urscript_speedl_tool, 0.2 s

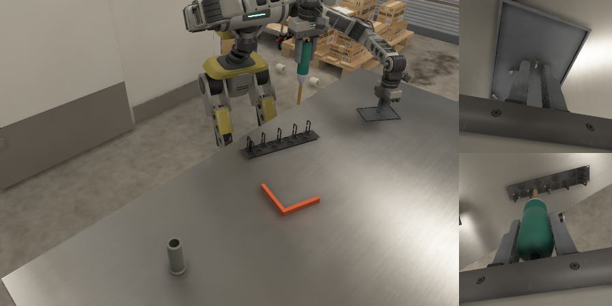R 230 484 1087, 0 100 0, -91 0 -40, 36. L 618 815 1301, 0 100 -1, 20 -1 -98, 17. Base. Camera 1590, 0 62 78, 100 0 0

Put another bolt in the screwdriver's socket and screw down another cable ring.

speedl(in_tool([0.000, 0.000, 0.000, 0.00, 0.00, 0.00]), a=5) # right
rq_move(195) # right
speedl(in_tool([0.000, 0.000, -0.003, 0.00, 0.00, 0.00]), a=5) # left
rq_move(235) # left
set_base([0.000, 0.000, 0.00])
